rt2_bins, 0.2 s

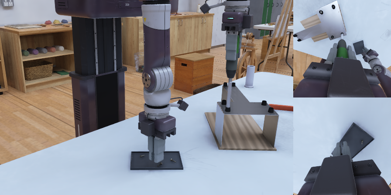R 422 -239 801, 0 0 -100, -100 0 0, 9. L 482 19 1057, 3 1 -100, 24 -97 0, 32. Base. Camera 942 -804 1231, -67 67 -32, 71 71 1

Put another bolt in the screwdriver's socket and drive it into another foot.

0 128 128 128 128 128 128 229 127 129 128 128 128 128 195 128 128 128
